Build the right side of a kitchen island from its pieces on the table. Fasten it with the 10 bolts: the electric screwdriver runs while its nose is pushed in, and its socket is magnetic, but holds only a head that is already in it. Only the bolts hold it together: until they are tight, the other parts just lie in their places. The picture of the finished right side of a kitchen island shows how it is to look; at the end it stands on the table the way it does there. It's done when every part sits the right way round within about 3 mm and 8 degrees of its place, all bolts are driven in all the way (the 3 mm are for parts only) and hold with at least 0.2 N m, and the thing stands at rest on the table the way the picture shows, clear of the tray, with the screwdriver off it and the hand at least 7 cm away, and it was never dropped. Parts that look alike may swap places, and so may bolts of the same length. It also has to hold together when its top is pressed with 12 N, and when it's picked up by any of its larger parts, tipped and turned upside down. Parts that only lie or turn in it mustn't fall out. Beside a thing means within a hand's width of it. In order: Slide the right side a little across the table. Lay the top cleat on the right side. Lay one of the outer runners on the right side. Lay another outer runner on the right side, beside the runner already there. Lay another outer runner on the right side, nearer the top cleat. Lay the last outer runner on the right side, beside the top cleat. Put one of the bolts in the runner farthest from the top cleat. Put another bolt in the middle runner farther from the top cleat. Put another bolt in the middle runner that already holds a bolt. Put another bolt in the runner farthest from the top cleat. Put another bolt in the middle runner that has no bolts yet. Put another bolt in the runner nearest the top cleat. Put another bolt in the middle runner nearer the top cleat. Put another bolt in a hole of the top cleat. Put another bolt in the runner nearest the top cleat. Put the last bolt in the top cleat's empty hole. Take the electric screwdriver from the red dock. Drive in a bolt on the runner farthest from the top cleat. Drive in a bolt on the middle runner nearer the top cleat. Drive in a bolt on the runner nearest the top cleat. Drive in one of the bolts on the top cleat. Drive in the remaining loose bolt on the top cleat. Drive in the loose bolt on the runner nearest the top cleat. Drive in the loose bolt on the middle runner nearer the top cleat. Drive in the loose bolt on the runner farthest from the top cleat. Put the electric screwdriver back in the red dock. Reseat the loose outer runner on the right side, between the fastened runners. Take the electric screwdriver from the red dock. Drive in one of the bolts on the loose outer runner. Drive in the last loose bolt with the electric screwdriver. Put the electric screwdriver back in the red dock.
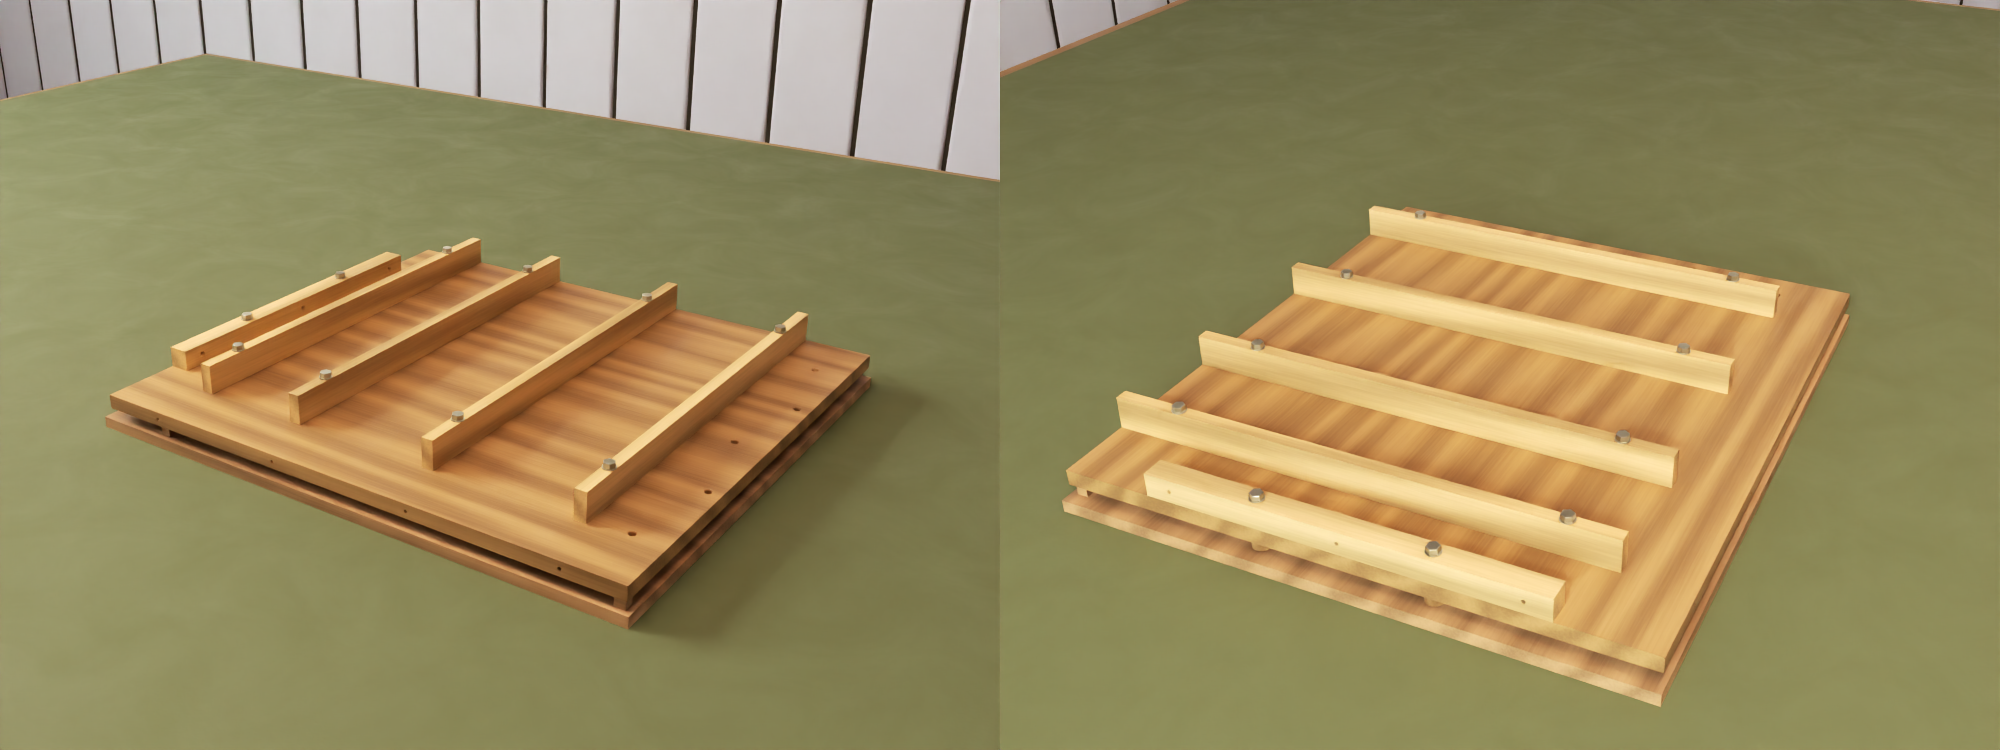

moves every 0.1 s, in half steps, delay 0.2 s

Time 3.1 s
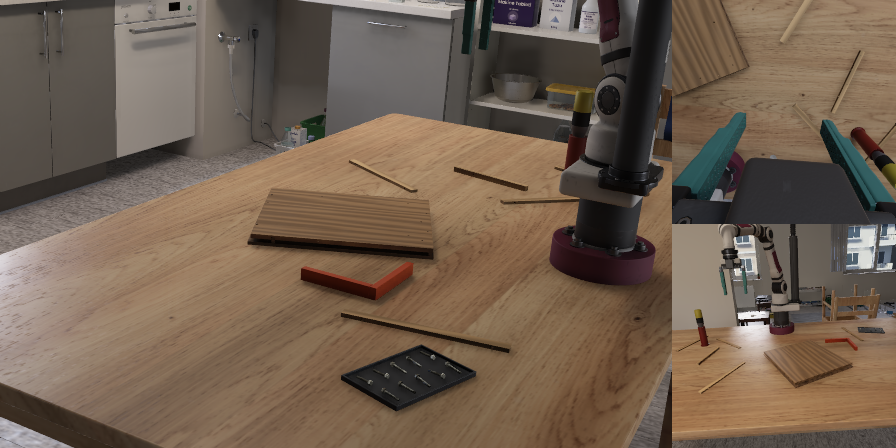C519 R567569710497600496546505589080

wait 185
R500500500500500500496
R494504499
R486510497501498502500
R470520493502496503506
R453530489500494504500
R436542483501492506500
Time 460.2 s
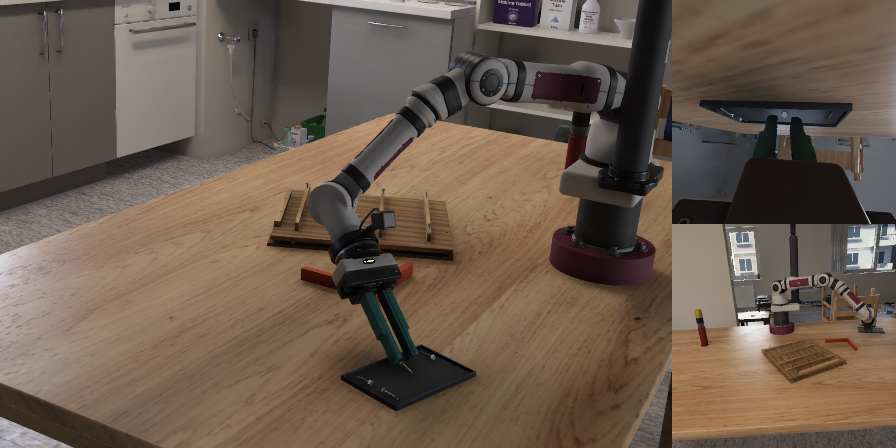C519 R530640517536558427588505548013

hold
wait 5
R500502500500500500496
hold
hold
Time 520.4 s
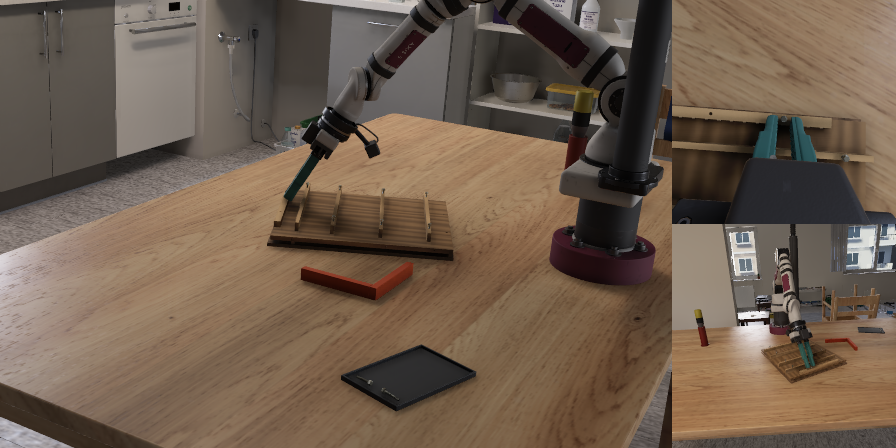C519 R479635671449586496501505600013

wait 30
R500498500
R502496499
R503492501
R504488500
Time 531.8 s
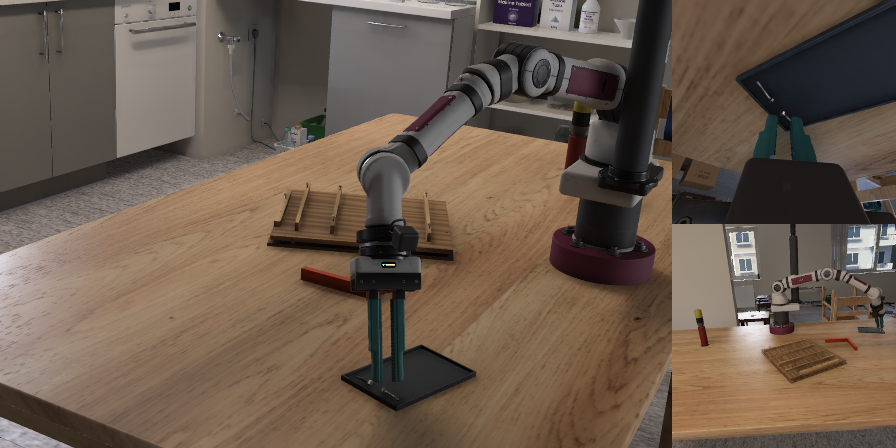C519 R522640501502589454599505515013

hold
R501504502
R502502503
R502500503
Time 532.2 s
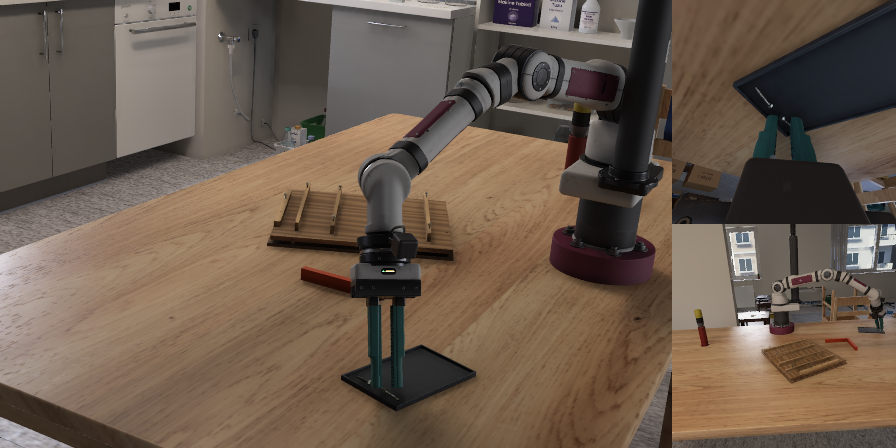C519 R522642501502589454599505514013

R502500503
R503506501
R501508502
hold
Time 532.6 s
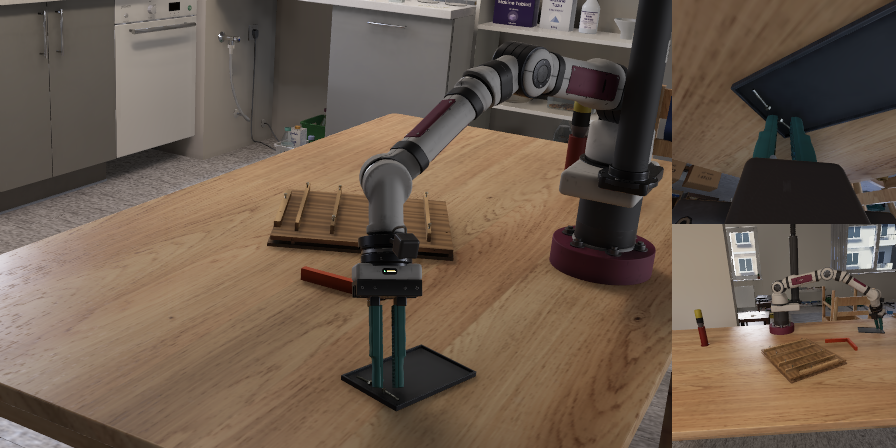C519 R523642502502589453599505514013

hold
R500502500
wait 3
R500502500500500500496
hold
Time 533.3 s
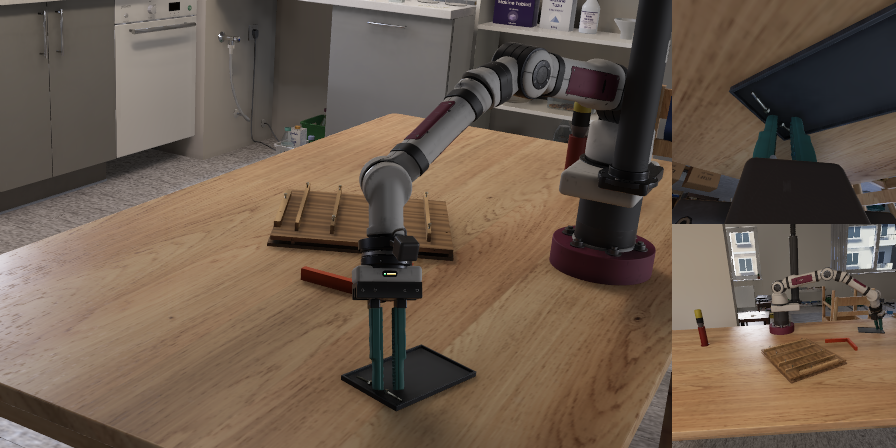C519 R523643502502589453599505514013

hold
R500502500500500500497
hold
hold
hold
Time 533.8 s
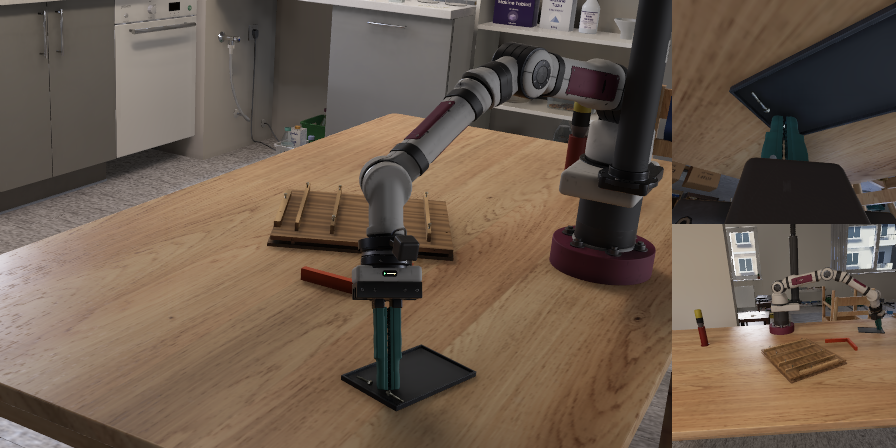C519 R523643502502588453599505514001

hold
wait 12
R500502500500500500512
hold
hold
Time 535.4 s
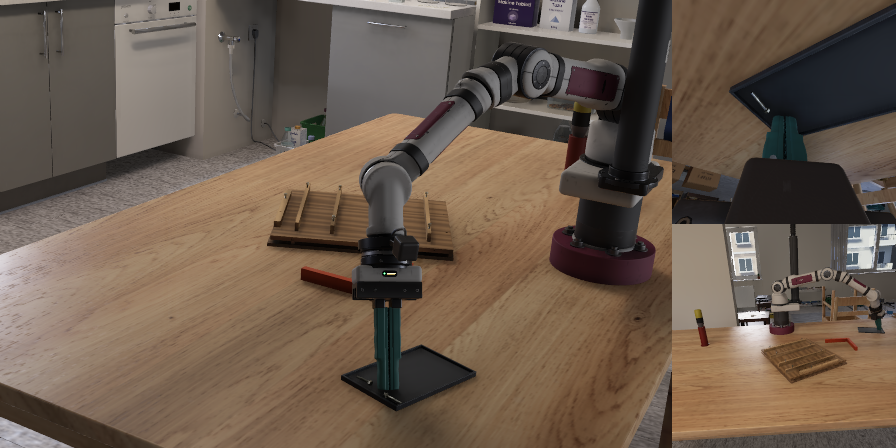C519 R523643502502588453599505514001

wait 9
R499500498
R499498498
R500492500
R501486502500498500500
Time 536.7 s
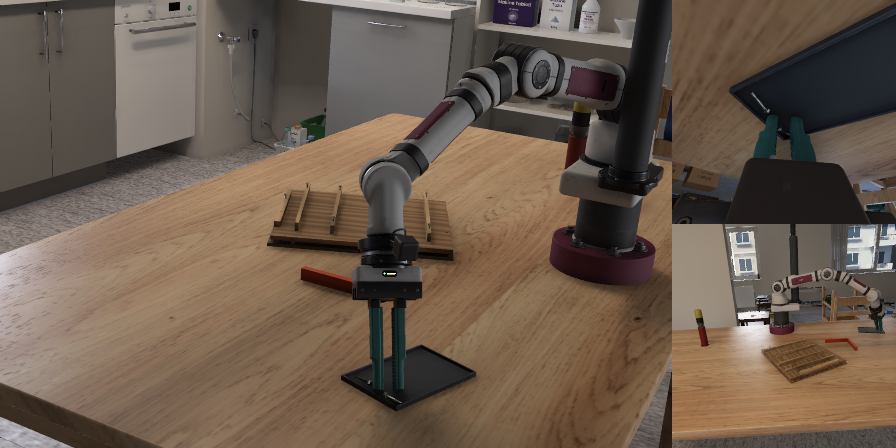C519 R523643502502588453599505514013

R499482510500494500500
R495480519499486498500
R493478537496474498500
R489478554495462496500
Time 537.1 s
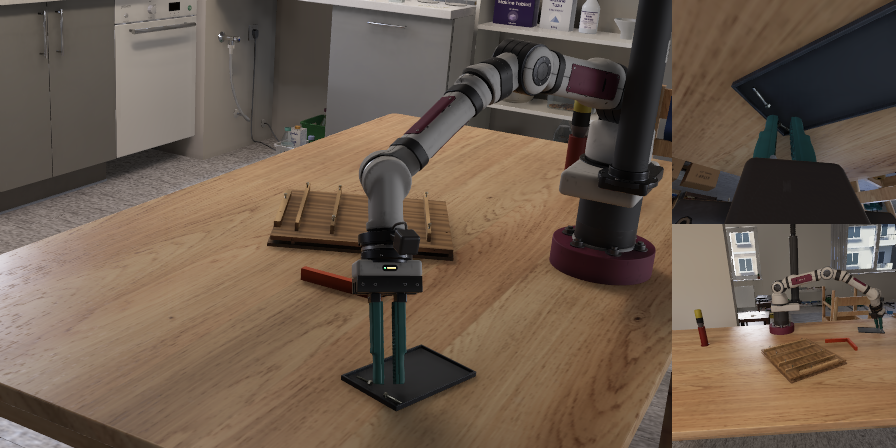C519 R523640503503588453598505517013

R488478568492454495500
R486476577491448494500
R488476576490450495500
R490480567492456495500
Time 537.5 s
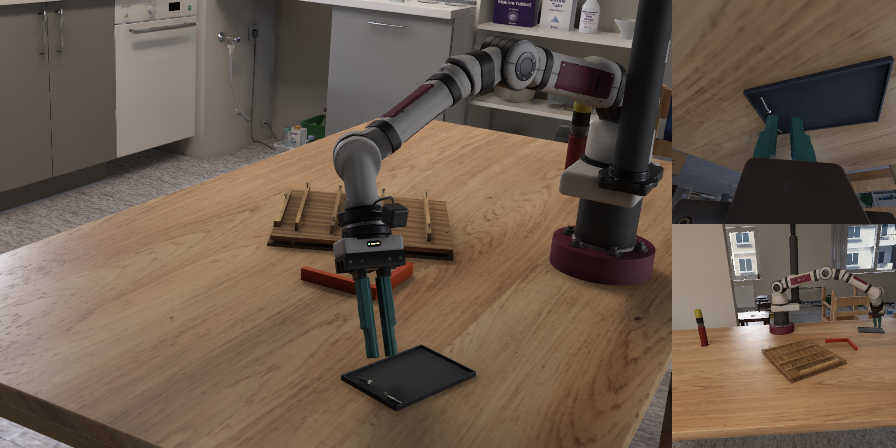C519 R521635515518586452590504543013

R493486549495468496500
R497490533498480497500
R499496517499490498500
hold
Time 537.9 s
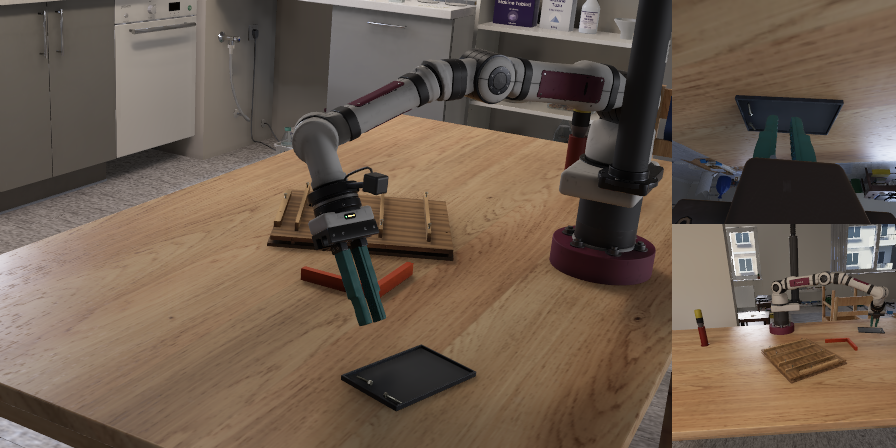C519 R519631527533583455576505565013

hold
hold
hold
hold
hold
